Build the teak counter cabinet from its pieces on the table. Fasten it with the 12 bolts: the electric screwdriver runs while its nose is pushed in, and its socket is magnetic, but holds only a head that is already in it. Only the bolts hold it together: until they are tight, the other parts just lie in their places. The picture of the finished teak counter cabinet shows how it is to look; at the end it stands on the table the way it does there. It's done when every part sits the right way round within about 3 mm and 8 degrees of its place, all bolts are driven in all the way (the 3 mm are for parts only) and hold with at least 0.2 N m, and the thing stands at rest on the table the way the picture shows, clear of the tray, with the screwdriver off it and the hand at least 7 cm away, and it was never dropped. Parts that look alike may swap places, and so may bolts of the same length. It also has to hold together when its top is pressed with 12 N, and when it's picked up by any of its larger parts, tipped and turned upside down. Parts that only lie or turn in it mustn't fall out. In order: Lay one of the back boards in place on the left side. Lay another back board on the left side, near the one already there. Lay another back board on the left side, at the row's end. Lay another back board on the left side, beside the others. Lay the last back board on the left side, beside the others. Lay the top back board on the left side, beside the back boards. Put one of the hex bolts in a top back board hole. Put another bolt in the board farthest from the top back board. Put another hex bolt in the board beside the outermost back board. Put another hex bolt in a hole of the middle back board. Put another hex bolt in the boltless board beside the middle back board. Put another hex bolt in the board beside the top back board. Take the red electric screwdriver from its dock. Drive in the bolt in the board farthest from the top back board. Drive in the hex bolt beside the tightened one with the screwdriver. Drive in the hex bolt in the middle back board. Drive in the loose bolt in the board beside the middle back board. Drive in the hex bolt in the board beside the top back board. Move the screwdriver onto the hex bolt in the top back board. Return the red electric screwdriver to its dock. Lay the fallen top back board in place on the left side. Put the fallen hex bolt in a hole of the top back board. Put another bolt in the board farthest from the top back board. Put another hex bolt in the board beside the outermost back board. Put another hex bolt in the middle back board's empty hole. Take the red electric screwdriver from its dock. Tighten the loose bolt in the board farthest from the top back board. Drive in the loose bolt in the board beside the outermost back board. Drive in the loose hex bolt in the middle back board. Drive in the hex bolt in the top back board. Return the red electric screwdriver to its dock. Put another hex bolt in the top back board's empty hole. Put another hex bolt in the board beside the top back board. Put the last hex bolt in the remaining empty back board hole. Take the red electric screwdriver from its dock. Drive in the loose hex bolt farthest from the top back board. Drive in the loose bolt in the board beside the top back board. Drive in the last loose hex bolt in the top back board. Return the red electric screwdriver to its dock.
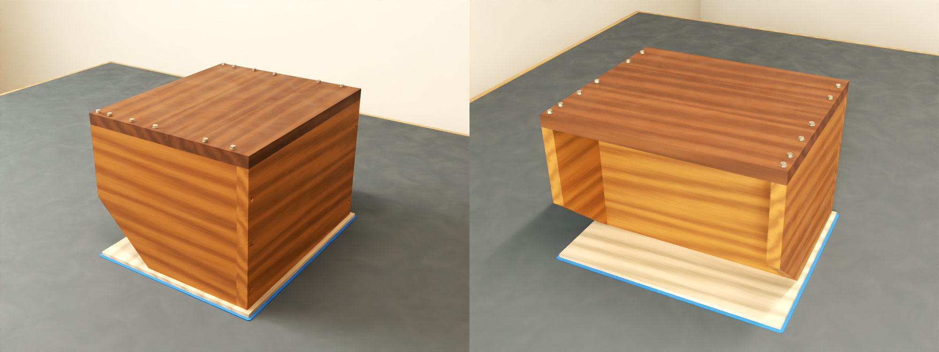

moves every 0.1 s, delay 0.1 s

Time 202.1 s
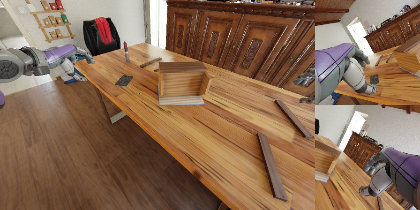C543 R607555323497585553515448584043t515518624i524576626m507576625r490540566e621559211 L435555355522585549484552416059t515490624i524416625m506416625r490460566e384563256 E511543

B489474525
B490476524
B491478522
B491480520
